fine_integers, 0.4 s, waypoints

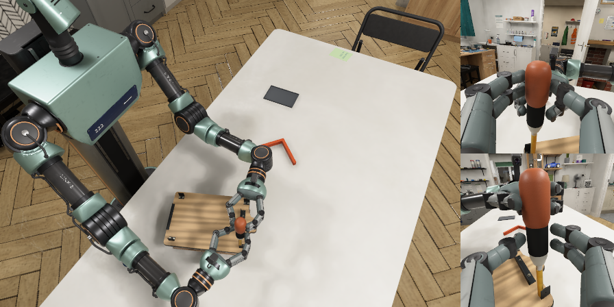R 661 -113 206, 13 99 -3, 99 -13 0, 31, tips 0 -24 144, 12 25 146, -12 25 145. L 661 -97 253, 22 -98 4, -98 -22 2, 28, tips 0 23 145, 12 -21 146, -12 -22 146. Base. Camera 833 -365 1088, -32 46 -83, 86 51 -5
66076,-11327,20604,-13233,-11696,-12885,3146,0,-2378,14374,1152,2480,14557,-1152,2474,14537,66122,-9727,25316,13433,-10552,13733,2761,0,2323,14475,1151,-2134,14612,-1152,-2162,14587,0,0,0

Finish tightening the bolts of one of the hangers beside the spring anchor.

66076,-11327,21004,-13236,-11703,-12898,4339,0,-3061,14469,1151,2921,14653,-1152,2914,14633,66122,-9727,25716,13400,-10566,13761,1316,0,-901,12912,1152,487,13576,-1152,428,13492,-28,-36,-1
